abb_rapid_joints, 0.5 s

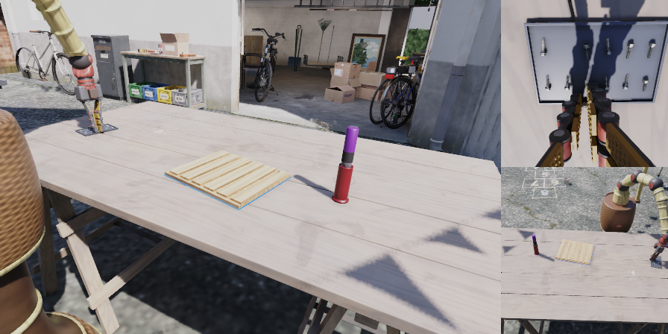R joints -26 47 24 72 -10 42 135, 629 258 25, -2 -14 -99, 98 -19 0, 6. Torso joints 255. Base. Camera -214 -897 437, 82 40 -41, 45 -89 4
MoveAbsJ [-26.0,46.9,24.5,72.0,-10.0,41.5,134.6], vmax, fine, tool0;
g_MoveTo 6.2;
Set_torso [255.0];
Set_base [0.0,0.0,0.0];

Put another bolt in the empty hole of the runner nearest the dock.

MoveAbsJ [-25.5,44.4,24.6,73.8,-10.0,42.0,133.9], vmax, fine, tool0;
g_MoveTo 2.3;
Set_base [-0.1,0.2,0.0];
